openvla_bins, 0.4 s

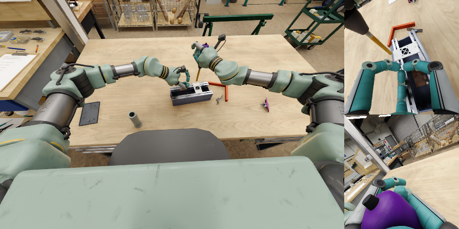R 103 -338 572, -54 -72 43, 39 24 89, 11, tips 0 2 137, -13 -8 57, 19 -13 85. L 88 -177 644, 79 15 59, 25 81 -54, 8, tips 0 12 133, 10 -6 133, -10 -6 132. Base. Camera 579, 0 -49 -87

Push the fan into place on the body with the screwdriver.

126 130 135 128 128 128 0 128 128 128 128 128 127 128 128 128 128 128 128 128 128 128 13 128 128 128 128 128 128 128 128 128 128 128 128
